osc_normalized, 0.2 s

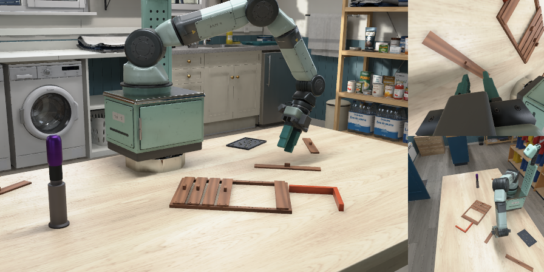R 263 333 827, 5 -52 -85, 6 -85 53, 32. Camera 1345 -840 1243, -77 59 -24, 61 79 1

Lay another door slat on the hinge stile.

[0.027, -0.025, -0.009, 0.194, -0.008, -0.315, 0.31]
